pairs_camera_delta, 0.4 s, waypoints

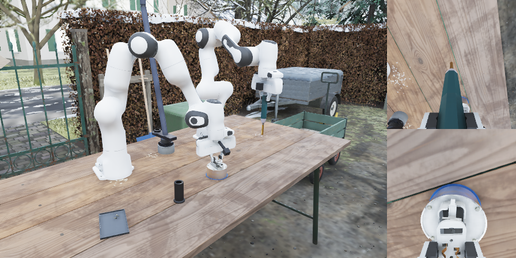R 113 139 1341, 8 94 33, -90 21 -38, 28. L 374 -162 1446, 0 96 29, 44 26 -86, 28. Camera 1387, 0 -95 -30

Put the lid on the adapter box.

R: position x=+0 y=+6 z=+1 rotation rx=+0.2 ry=+0.1 rz=+0.5 grip=-28 | L: position x=+0 y=-1 z=-1 rotation rx=-0.2 ry=+0.0 rz=-0.2 grip=-28
